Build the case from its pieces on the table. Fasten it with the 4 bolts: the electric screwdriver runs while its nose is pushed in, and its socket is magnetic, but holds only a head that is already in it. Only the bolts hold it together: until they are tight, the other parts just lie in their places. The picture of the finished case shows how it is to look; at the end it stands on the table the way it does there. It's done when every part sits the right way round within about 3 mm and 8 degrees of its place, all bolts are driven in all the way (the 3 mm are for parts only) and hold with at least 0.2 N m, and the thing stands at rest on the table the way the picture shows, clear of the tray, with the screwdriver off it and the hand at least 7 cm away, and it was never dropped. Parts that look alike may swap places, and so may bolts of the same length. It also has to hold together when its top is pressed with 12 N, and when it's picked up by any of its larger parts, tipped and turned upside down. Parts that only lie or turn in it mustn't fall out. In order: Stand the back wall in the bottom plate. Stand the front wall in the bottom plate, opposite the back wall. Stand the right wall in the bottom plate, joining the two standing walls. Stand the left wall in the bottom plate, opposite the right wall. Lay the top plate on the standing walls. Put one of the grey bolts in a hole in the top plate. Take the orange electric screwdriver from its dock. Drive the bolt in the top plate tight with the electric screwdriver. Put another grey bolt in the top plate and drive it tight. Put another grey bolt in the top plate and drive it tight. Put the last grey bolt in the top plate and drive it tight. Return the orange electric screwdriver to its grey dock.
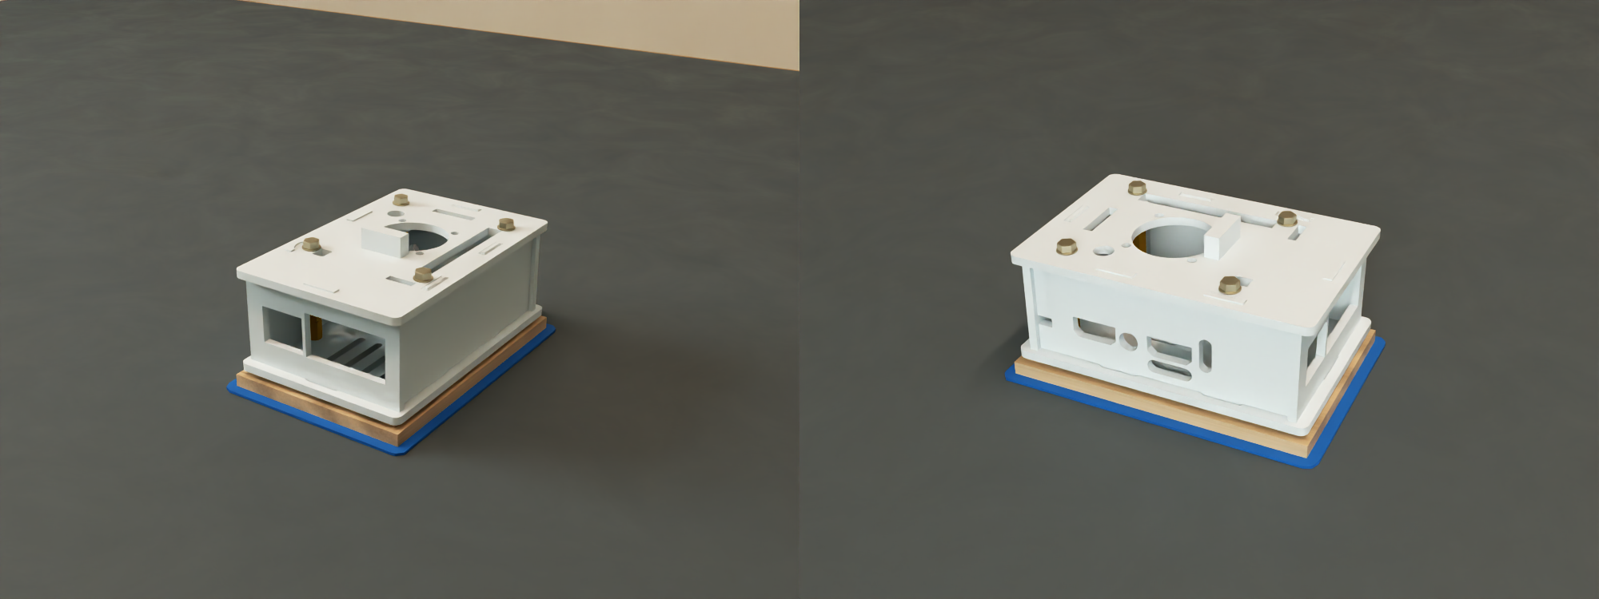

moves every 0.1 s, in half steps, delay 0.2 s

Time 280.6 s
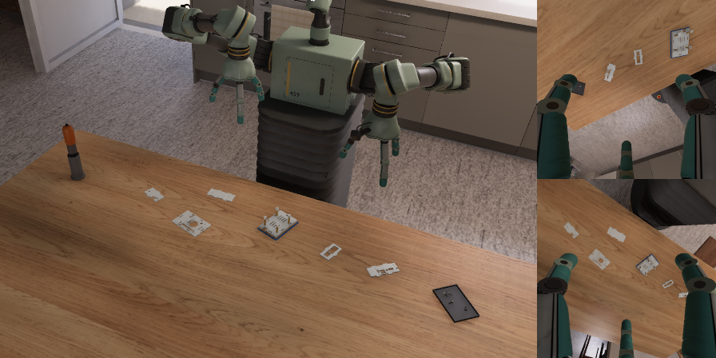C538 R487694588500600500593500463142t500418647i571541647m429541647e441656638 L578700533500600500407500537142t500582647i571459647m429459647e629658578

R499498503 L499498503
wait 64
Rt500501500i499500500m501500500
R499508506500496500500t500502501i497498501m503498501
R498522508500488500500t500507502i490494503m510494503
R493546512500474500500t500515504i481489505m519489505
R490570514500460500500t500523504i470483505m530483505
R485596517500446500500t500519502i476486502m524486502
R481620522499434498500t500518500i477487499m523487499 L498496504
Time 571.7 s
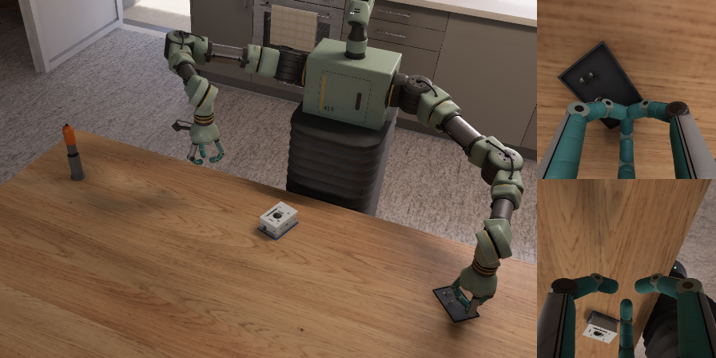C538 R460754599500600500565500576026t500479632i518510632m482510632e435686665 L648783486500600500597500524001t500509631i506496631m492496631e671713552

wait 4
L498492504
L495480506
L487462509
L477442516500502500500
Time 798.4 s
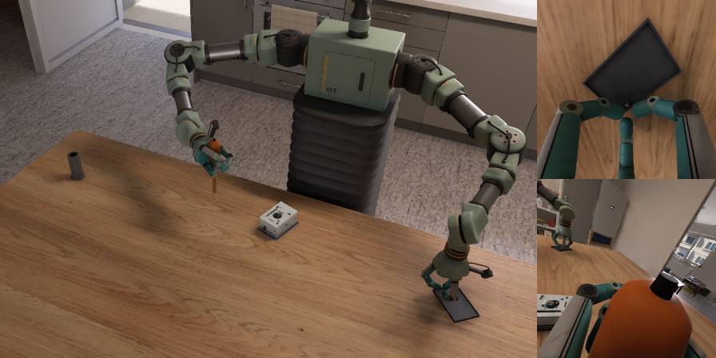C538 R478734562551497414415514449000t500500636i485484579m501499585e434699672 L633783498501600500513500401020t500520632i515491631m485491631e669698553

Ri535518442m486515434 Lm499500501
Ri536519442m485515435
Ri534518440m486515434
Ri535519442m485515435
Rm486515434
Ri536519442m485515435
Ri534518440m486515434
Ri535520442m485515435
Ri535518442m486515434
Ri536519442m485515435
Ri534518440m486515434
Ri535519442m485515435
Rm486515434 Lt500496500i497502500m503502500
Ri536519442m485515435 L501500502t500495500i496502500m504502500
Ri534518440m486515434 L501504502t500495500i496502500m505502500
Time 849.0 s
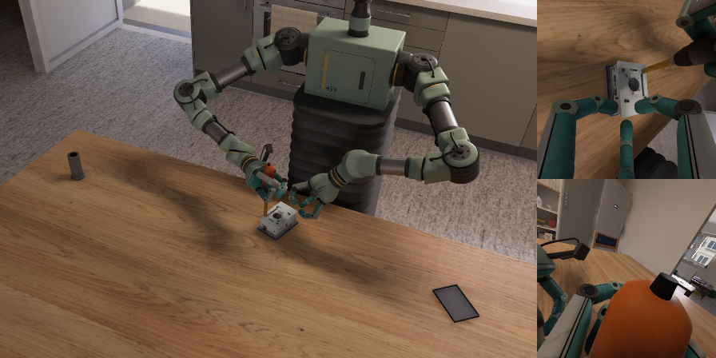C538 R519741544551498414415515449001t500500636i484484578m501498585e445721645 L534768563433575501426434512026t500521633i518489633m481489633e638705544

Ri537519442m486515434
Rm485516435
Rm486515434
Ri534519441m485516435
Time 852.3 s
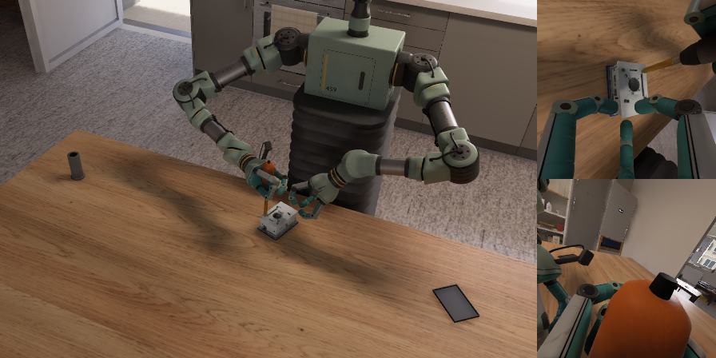C538 R519738544556497417418515444001t500500636i484483578m501499585e444720646 L534768563433575501426434512026t500521633i518489633m481489633e638705544

Ri537519442m485515435
Ri535520443m486515434
Ri535519443m485515435
Ri537519442m486515434
Ri535520443m485515435
Ri535519443m486515434
Ri537519442m485515435
Ri535520443m486515434
Ri535519443m485515435
Ri537519442m486515434
Ri535520443m485515435
Ri535519443m486515434
Ri537519442m485515435
Ri535520443m486515434
Ri535519443m485515435
Ri537519442m486515434
Ri535520443m485515435
Ri535519443m486515434
Ri537519442m485515435
Ri535520443m486515434
Ri535519443m485515435
Ri537519442m486515434
Ri535520443m485515435
Ri535519443m486515434
Ri537519442m485515435
Ri535520443m486515434
Ri535519443m485515435
Ri537519442m486515434
Ri535520443m485515435
Ri535519443m486515434
Ri537519442m485515435
Ri535520443m486515434
Ri535519443m485515435
Ri537519442m486515434
Ri535520443m485515435
Ri535519443m486515434
Ri537519442m485515435
Ri535520443m486515434
Ri535519443m485515435
Ri537519442m486515434
Ri535520443m485515435
Ri535519443m486515434
Ri537519442m485515435
Ri535520443m485515434
Ri535519443m485515435
Ri537519442m485515434
Ri535520443m484515435
Ri535519443m485515434
Ri537519442m484515435
Ri535520443m485515434
Ri535519443m484515435
Ri537519442m485515434
Ri535520443m484515435
R502494503i535519443m485515434 L504496502
R501482502501502502500i537519442m484515435 L510486500
R500466500i535520443m485515434 L521474498t500501500i501500500e518472498
R500442500501506502500i535519443m484515435 L540458495501500497500
R499426498501506502500i537519442m485515434 L559450491500500493500t500504500i503498500m497499500
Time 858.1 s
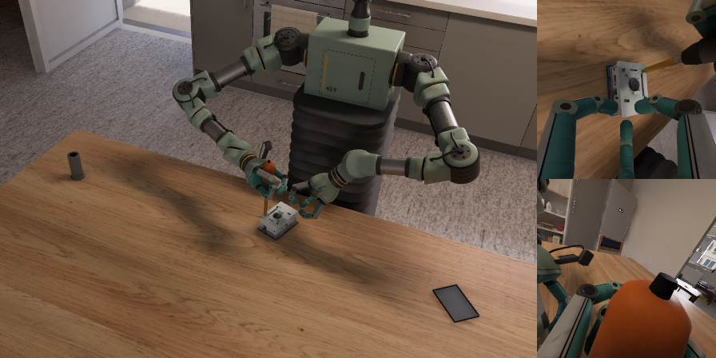C538 R519737544556497417418515445001t500500636i484484578m501499585e444720646 L535767563433575501426434512026t500521633i518489633m481489633e639704544

R498422501501506502500i535520443m484515435 L582444485499500484500i503498500m496498500
R497430499501506502500i535519443m485515434 L601444482500500476500m497498500
R498446501i537519442m484515435 L613442478499500470500t500505500i505497500m495497500e563388510
R501462502502504499500i535520443m485515434 L624444476501500466500t500503500i503499500m498498500
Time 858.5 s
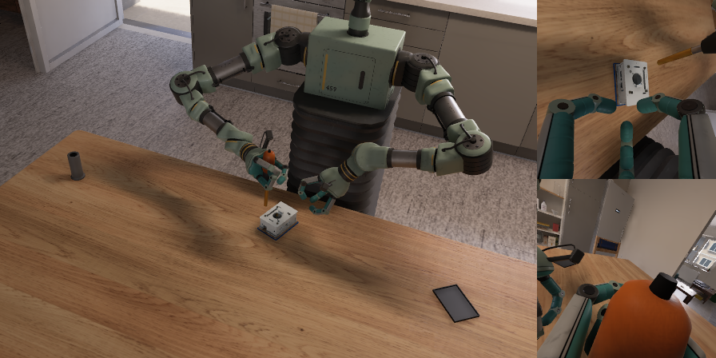C538 R519726544553497415416514447001t500500636i484483578m501499585e442711645 L545759561438578501422438512033t500525633i521488633m478488633e647693544

R501476502i535519443m484515435 L628442475500500464500t500507500i506497500m494497500
Ri537519442m485515434 L633444475501500463500t500502500i502499500m498499500
Ri535520443m484515435 L633444475500500461500t500506503i507496504m493496504
Ri535519443m485515434 L631444476500502461500i504497503m496497503
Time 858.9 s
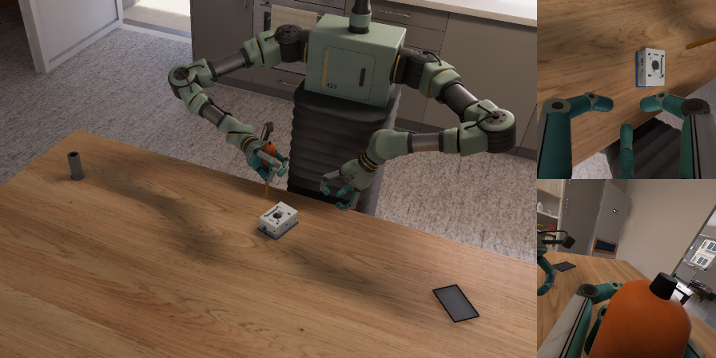C538 R519722544552497414416515448001t500500636i484483578m501499585e441707644 L565751556453588500413453512044t500530633i526485633m474485633e658677547

Ri537519442m484515435 L630444477500502461500t500507507i508495508m493496508
R501496502501500502500i535520443m485515434 L632444477500500461500t500505505i503498504m497498504e561436550
Ri535519443m484515435 L634446473500500461500t500508509i507496509m493496509
Ri537519442m485515434 L635446471500500461500t500501502i501500501m499499501
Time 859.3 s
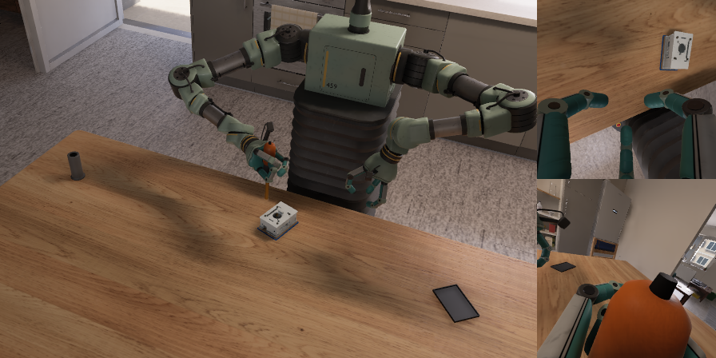C538 R519722544552497414416515449001t500500636i484483578m501499585e441707644 L582744553468595500406469513058t500536638i532481639m468481639e667668551

Ri535520443m485515435 L628446471500500464500t500507505i506497505m494497505e550470545
Ri535519443m485515434 L616450474499500467500t500500499i501500501m499500501
Ri537519442m485515435 L596458481500500471500t500506503i505497504m494497504
Ri535520443m485515434 L575466485501500477500t500501502i500500502m500500502e522492521
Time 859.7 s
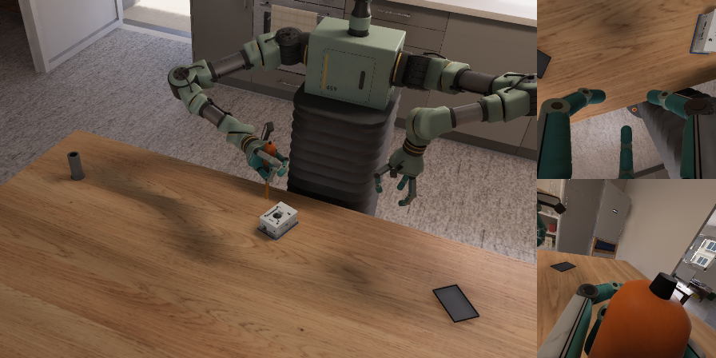C538 R519722544552497414416515448001t500500636i484483578m501499585e441707644 L605736548488599500401488513071t500543645i538478645m462478645e678660561

Ri535519443m485515435 L552474491500500483500t500505502i503498501m497498501
Ri537519442m485515434 L534482493
Ri535520443m485515435 Lt500503500
Ri535519443m485515434 L509492499499500496500i501499500
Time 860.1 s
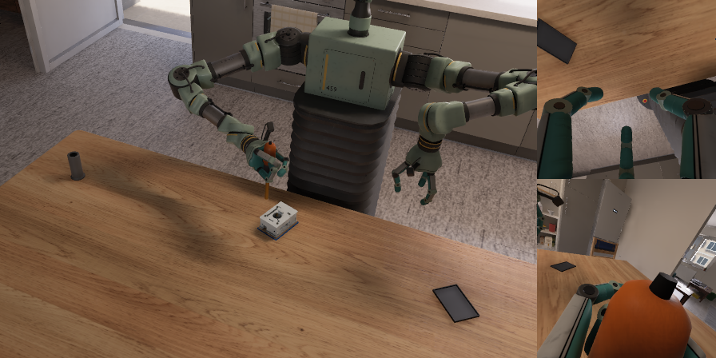C538 R519722544552497414416515448001t500500636i484483578m501499585e441707643 L615732546498600501401498513077t500546647i540477646m459477647e682659565

Ri537519442m485515435 L504496502
Ri535520443m485515434
Ri535519443m485515435
Ri537519442m485515434
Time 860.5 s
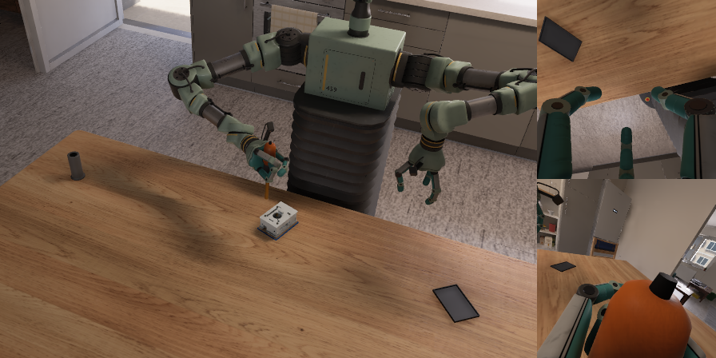C538 R519722544552497414416515449001t500500636i484483578m501499585e441707643 L616731545500600500401500513079t500548647i541476646m459476646e682658565

Ri535520443m485515435
Ri535519443m485515434 B500498500
Ri537519442m485515435 B500493500
Ri535520443m485515434 B500484500
Ri535519443m485515435 B501475500
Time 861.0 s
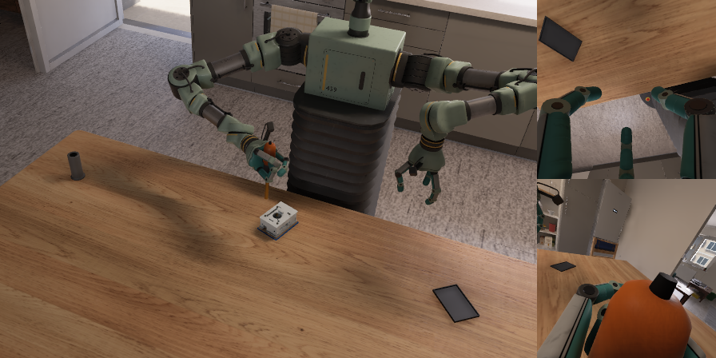C538 R519722544552497414416515449001t500500636i484483578m501499585e440707644 L616731545500600500401500513079t500548647i541476646m459476646e682658565

Ri537519442m485515434 B501466500
Ri535520443m485515435 B501457499
Ri535519443m485515434 B501449499
Ri537519442m485515435 B502443499
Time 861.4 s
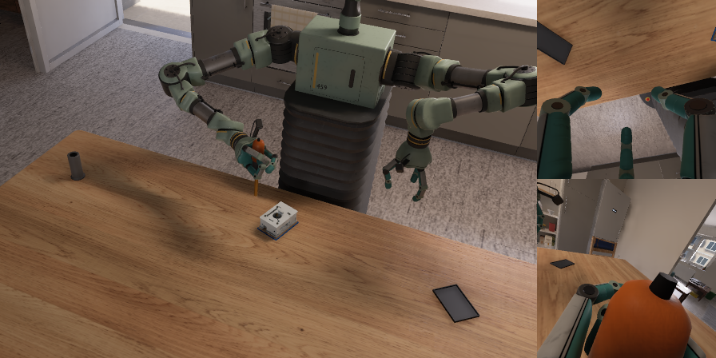C538 R506722548551497414415515449001t500500636i484483578m501499585e427707649 L603731550500600501401500513079t500548647i541476646m459476646e668658569

Ri535520443m485515434 B502438500
Ri535519443m485515435 B502433500
Ri537519442m485515434 B502429499
Ri535520443m485515435 B502427499
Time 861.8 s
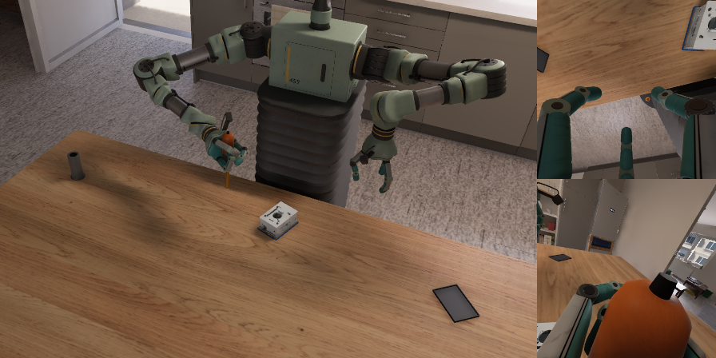C538 R486722556551497414415515449001t500500636i484483578m501499585e411707655 L583731557500600500401500513079t500548647i541476646m459476646e652658575

Ri535519443m485515434 B501426499
Ri537519442m485515435 B501427499
Ri535520443m486515434 B502428499
Ri535519443m485515435 B502431500
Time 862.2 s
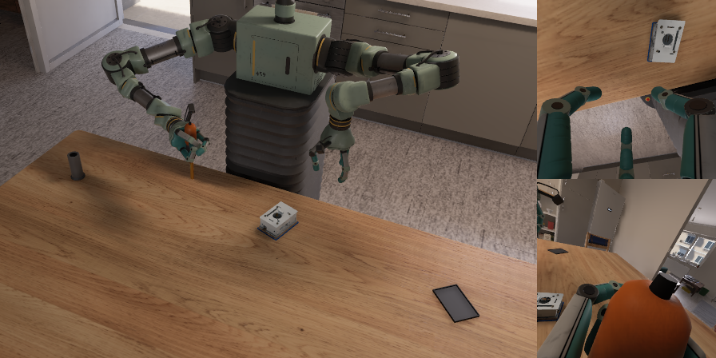C538 R453722567551497414415515449001t500500636i484483578m501499585e376707667 L550731568500600500401500513079t500548647i541476646m459476646e617658588

Ri537519442m486515434 B502434500
Ri535520443m485515435 B502439499
Ri535519443m486515434 B502445499
Ri537519442m485515435 B501453500
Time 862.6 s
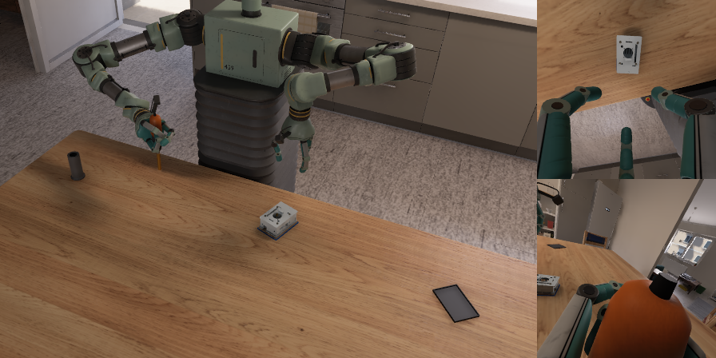C538 R427722577551497414415515449001t500500636i484483578m501499585e350707677 L525731578500600500401500513079t500548647i541476646m459476646e591658597

Ri535520443m486515434 B501460500
Ri535519443m485515435 B501468500
Ri537519442m485515434 B500477500
Ri535520443m485515435 B500487500
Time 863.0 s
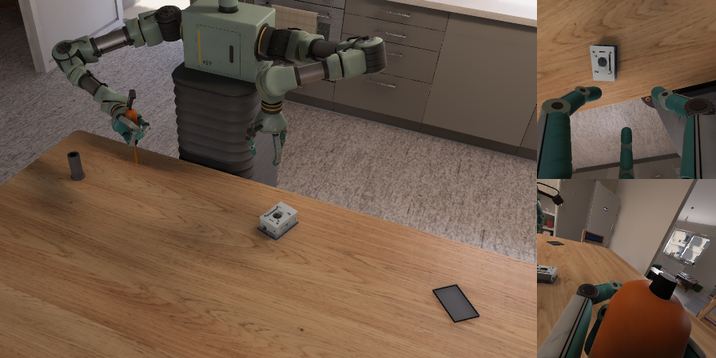C538 R412722582551497414415515449001t500500636i484483578m501499585e337707682 L510731583500600500401500513079t500548647i541476646m459476646e578658602

Ri535519443m485515434
Ri537519442m485515435
Ri535520443m485515434
Ri535519443m485515435
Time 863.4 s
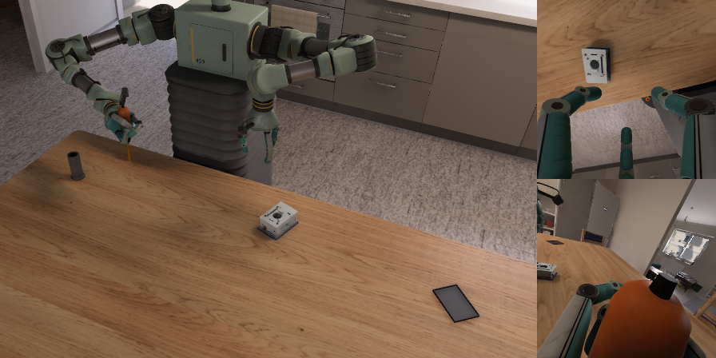C538 R408722584551497414415515449001t500500636i484483578m501499585e331707684 L506731584500600500401500513079t500548647i541476646m459476646e572658604

Ri537519442m485515434
Ri535520443m485515435
Ri535519443m485515434
Ri537519442m485515435
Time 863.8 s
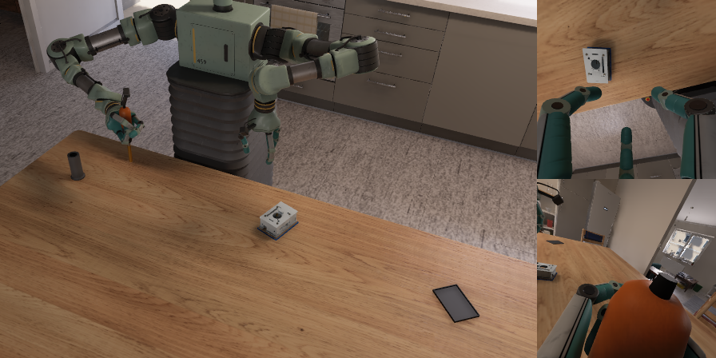C538 R409722584551497414415515449001t500500636i484483578m501499585e331707684 L506731584500600500401500513079t500548647i541476646m459476646e572658604

Ri535520443m485515434
Ri535519443m485515435
Ri537519442m485515434
Ri535520443m485515435
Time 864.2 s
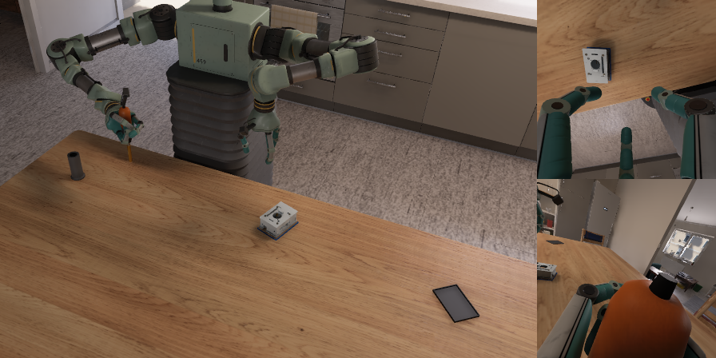C538 R409722584551497414415515449001t500500636i484483578m501499585e331707684 L506731584500600500401500513079t500548647i541476646m459476646e572658604

Ri535519443m485515434
Ri537519442m485515435
Ri535520443m485515434
R499496503i535519443m485515435
R488496508i537519442m485515434
R474496511501502502500i535520443m485515435
R446498520501504502500i535519443m485515434
R423498529i537519442m485515435
R397498537500506500500i535520443m485515434
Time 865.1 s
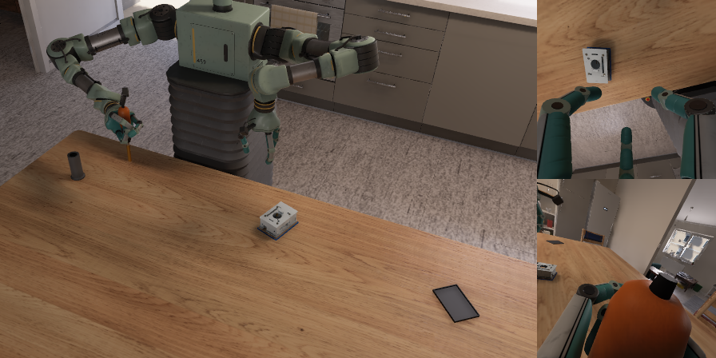C538 R407722584551497414415515449001t500500636i484483578m501499585e331707685 L506731584500600500401500513079t500548647i541476646m459476646e572658604

R380498541500508500500i535519443m485515435e485510605
R372500539500508500500i537519442m485515434e483488596
R372500539501508502500i535520443m485515435
R371498538503508501500i535519443m485515434
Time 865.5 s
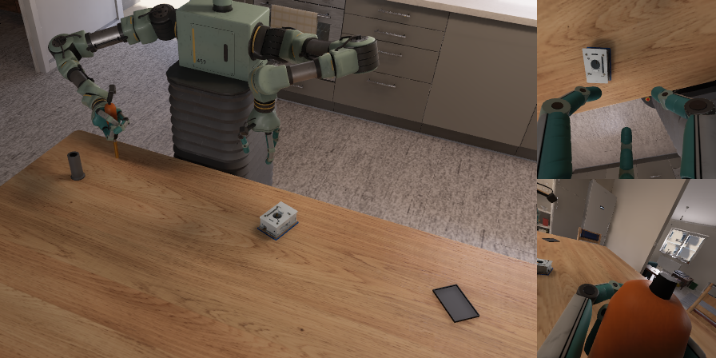C538 R392722589548496412413515452001t500500636i484483578m501499585e328708702 L506731584500600500401500513079t500548647i541476646m459476646e572658604

R368494537503508501500i537519442m485515435
R372494537503508501500i535520443m485515434
R380494536i535519443m485515435
R405500531500504500500i537519443m485515434
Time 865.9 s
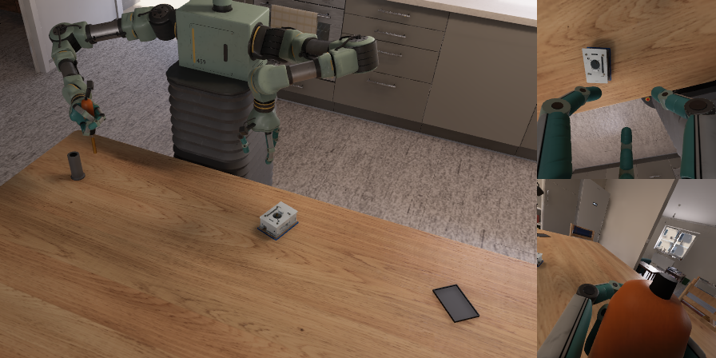C538 R371722594543497410411515457001t500500636i484483578m501499585e325700712 L506731584500600500401500513079t500548647i541476646m459476646e572658604

R431510523500504500500i535520443m485515435
R461522514i535519443m485515434
R481532508i537519443m485515435
R493534505i535520443m485515434
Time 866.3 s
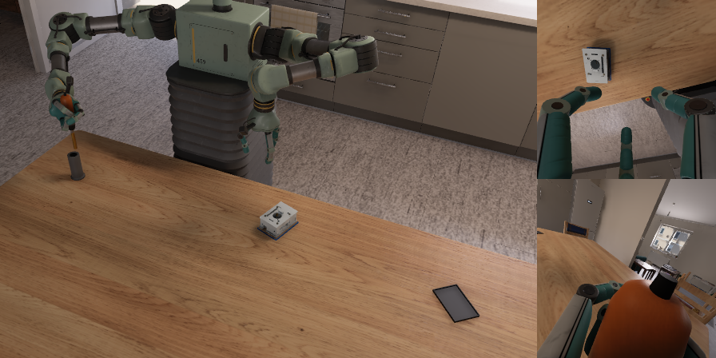C538 R356723598541497409410515459001t500500636i484483578m501499585e325696717 L506731585500600500401500513079t500548647i541476646m459476646e572658604

R499532503i535519443m485515435
R501526502i537519443m485515434
R502522499i535520443m485515435
R502514499i535519443m485515434
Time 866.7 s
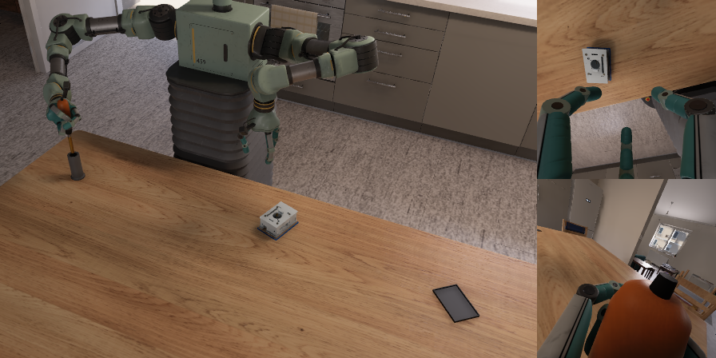C538 R354728599541497409410515459001t500500636i484483578m501499585e325698716 L506731584500600500401500513079t500548647i541476646m459476646e572658604

R502506499503500501500i537519443m485515435
Ri535520443m485515434
Ri535519443m485515435
Ri537519443m485515434
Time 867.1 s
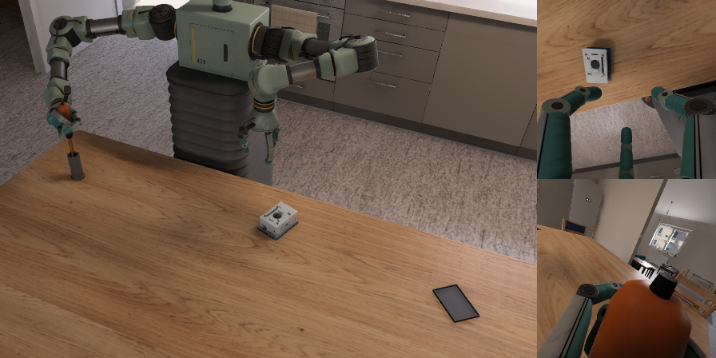C538 R354731599541497409410515459001t500500636i484483578m501499585e325700715 L506731584500600500401500513079t500548647i541476646m459476646e572658604

Ri535520443m485515435
Ri535519443m485515434
R502500503i537519443m485515435
R501510502i535520443m485515434
R501524502i535519443m485515435
R501542502i537519443m485515434
R501556502i535520443m485515435
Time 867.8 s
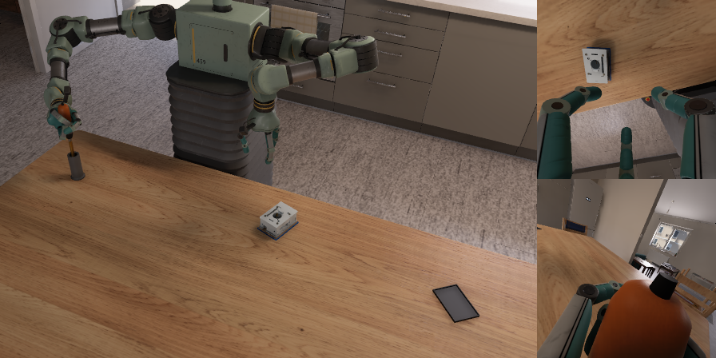C538 R354732599541497409410515460001t500500636i484483578m501499585e325700714 L506731584500600500401500513079t500548647i541476646m459476646e572658604

R502562503i535519443m485515434
R504562502i537519443m485515435
R504550502i535520443m485515434
R504538502i535519443m485515435
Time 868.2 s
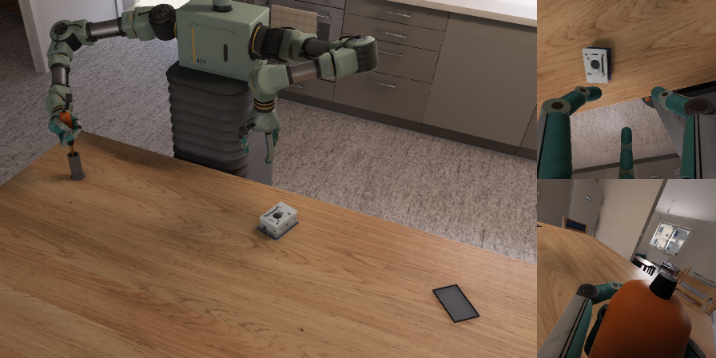C538 R354739599541497409410515459001t500500636i484483578m501499585e326703712 L506731584500600500401500513079t500548647i541476646m459476646e572658604

R502526503i537519443m485515434
R502520503i535520443m485515435
R502516503i535519443m485515434
R501512502i537519443m485515435
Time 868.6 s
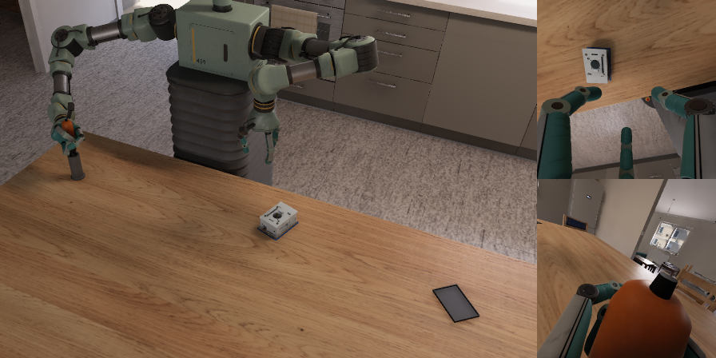C538 R354747599541497409410515459001t500500636i484483578m501499585e327708710 L506731584500600500401500513079t500548647i541476646m459476646e572658604

Ri535520443m485515434
Ri535519443m484515435
Ri537519443m485515434
Ri535520443m484515435
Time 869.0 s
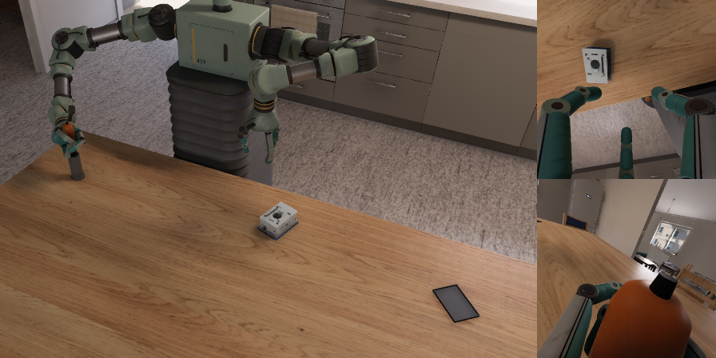C538 R354749599541497409410515459001t500500636i484483578m501499585e327709709 L506731584500600500401500513079t500548647i541476646m459476646e572658604

Ri535519443m485515434
Ri537519443m484515435
Ri535520443m485515434
R502500503i535519443m484515435
R502504503i537519443m485515434
R501508502500502500500i535520443m484515435
Ri535519443m485515434
Ri537519443m484515435
